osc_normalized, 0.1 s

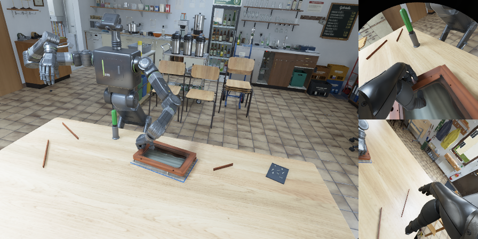R 400 -173 388, 0 0 -100, 91 42 0, 96, tips 15 -12 123, 21 106 124, 4 106 125, -13 107 122, -28 104 102. L 403 371 52, -27 8 -96, 19 98 3, 17, tips 17 -23 107, 17 -67 107, 6 -43 73, -10 -40 64, -22 -40 57. Base. Camera 1384 745 779, -87 -17 -45, -23 97 7

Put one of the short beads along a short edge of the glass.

[0.000, 0.000, 0.000, 0.000, 0.000, 0.000, -1.00, 0.000, 0.000, 0.000, 0.000, 0.000, 0.000, 0.000, 0.000, 0.000, 0.000, 0.000, 0.000, 0.000, 0.000, 0.000, 0.005, 0.063, 0.034, -0.013, -0.036, 0.002, 0.71, 0.000, -0.011, 0.000, 0.001, 0.012, 0.003, 0.000, 0.000, 0.000, -0.001, -0.002, 0.010, 0.004, 0.004, 0.010, 0.000, 0.000, 0.000]
